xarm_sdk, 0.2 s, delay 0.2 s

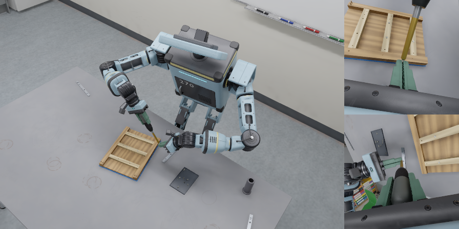R 477 -107 985, -1 57 -82, 0 -82 -57, 31. L 475 -6 857, 0 -75 -66, -100 0 1, 2. Base. Camera 1486 517 2212, -65 -30 -70, -48 87 7
right.set_servo_cartesian([476.9, -107.3, 984.7, -144.9, 0.4, 0.1])
right.set_gripper_position(236)
left.set_servo_cartesian([475.0, -5.8, 857.0, 179.5, -48.9, -89.6])
left.set_gripper_position(12)
base.move(0.0, 0.0, 0.0)

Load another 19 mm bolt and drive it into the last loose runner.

right.set_servo_cartesian([477.5, -105.0, 984.6, -145.4, -5.3, 7.9])
right.set_gripper_position(0)
left.set_servo_cartesian([474.8, -5.8, 857.1, 179.5, -48.9, -89.6])
left.set_gripper_position(0)
base.move(0.0, -0.1, 0.0)
